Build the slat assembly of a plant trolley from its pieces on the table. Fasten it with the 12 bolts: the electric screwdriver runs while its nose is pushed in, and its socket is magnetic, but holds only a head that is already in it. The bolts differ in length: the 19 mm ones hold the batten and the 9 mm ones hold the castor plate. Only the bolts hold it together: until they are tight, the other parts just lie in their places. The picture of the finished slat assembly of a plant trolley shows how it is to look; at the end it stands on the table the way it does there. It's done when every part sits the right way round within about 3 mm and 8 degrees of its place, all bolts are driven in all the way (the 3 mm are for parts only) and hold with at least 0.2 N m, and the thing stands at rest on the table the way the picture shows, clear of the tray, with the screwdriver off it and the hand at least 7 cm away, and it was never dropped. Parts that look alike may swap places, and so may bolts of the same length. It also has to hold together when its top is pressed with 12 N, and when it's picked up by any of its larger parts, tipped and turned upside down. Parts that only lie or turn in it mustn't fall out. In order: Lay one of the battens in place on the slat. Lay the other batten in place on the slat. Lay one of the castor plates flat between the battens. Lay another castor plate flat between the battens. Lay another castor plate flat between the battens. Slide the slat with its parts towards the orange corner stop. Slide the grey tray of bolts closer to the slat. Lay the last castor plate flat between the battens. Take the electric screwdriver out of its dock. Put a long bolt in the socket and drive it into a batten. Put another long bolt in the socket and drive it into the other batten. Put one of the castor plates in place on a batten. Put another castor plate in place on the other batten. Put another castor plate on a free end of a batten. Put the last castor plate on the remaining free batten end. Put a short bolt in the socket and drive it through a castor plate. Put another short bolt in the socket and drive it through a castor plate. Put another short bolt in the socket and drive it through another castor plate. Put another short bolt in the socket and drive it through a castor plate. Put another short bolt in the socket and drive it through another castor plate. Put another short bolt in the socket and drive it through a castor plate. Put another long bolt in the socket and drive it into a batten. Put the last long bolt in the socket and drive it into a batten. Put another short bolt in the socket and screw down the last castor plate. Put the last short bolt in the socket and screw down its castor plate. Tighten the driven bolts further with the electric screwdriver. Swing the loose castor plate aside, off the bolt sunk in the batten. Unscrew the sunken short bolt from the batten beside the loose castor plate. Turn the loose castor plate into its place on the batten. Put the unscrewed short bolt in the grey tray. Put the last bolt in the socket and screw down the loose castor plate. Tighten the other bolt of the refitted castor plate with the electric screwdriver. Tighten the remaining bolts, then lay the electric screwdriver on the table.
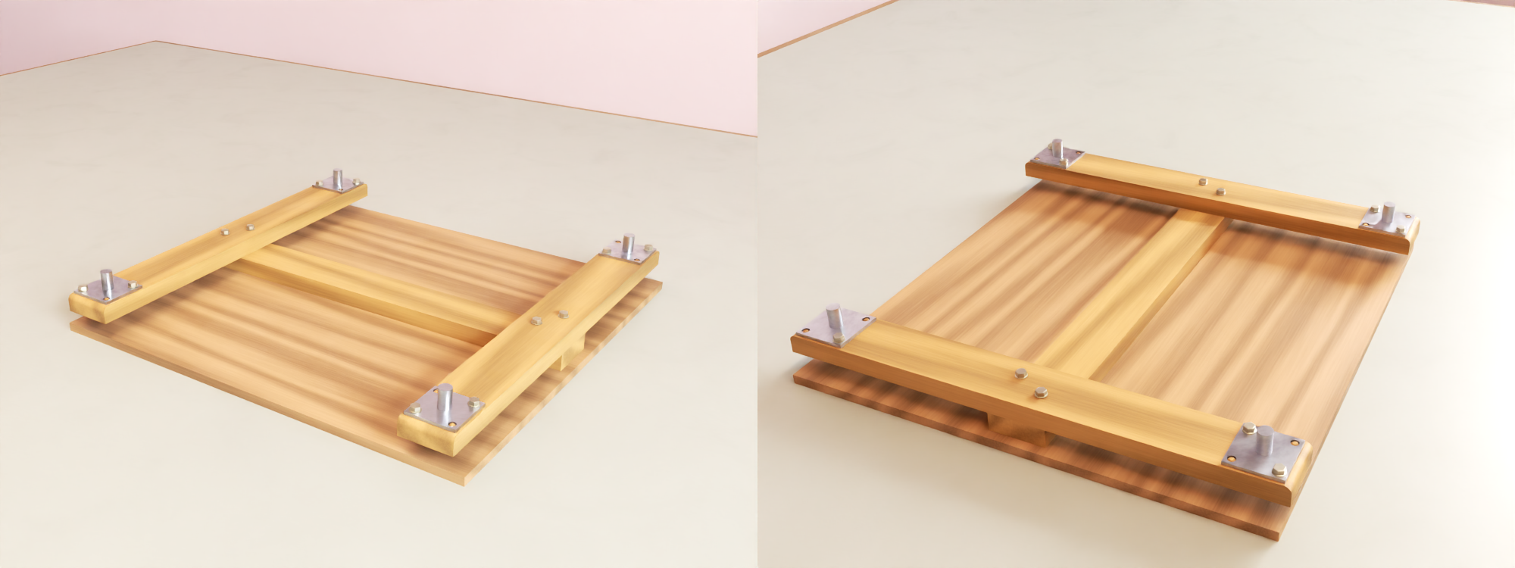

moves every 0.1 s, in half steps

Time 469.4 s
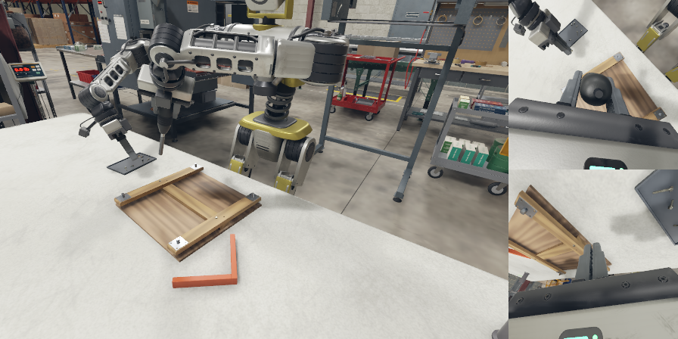C530 R409603442547587486464534587002e394532518 L447555416472575560596526512036e534517385

R564484450521554454500
R565488451527552453500
R564490453529548452500e510522464
R564490453532544452500
R560486457530538455500
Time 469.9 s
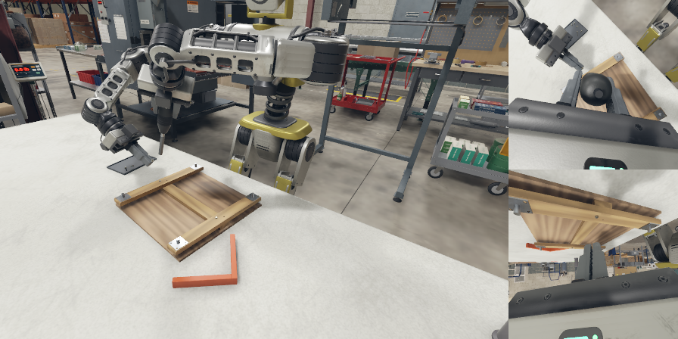C530 R428599428574563476523509597002e397538508 L447555416472575560596526512036e534517385

R550482461526530462500
R538478469520522472500
R526474481512512484500
R515476491506506494500
R507482493501502498500
